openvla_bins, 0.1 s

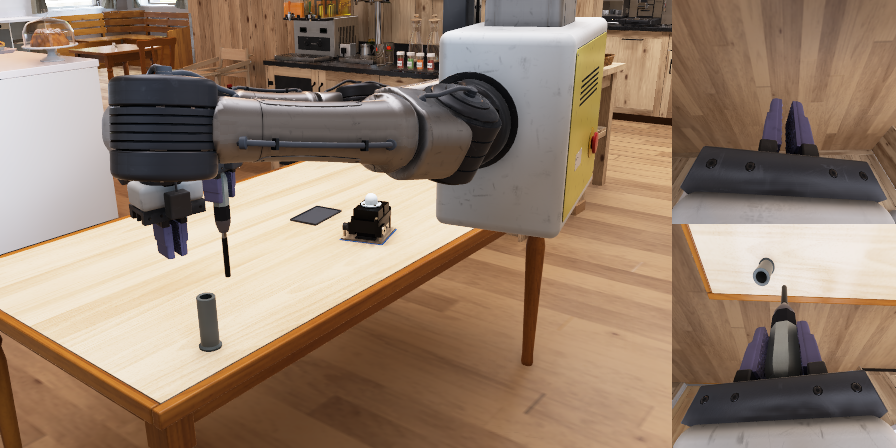R -229 -61 1386, 2 94 35, 46 -32 83, 30. L -242 33 1039, 3 94 34, 79 -23 56, 9. Base. Camera 733, -3 -94 -34

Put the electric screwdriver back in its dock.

121 130 122 130 135 130 0 128 128 128 128 128 128 26 128 128 128
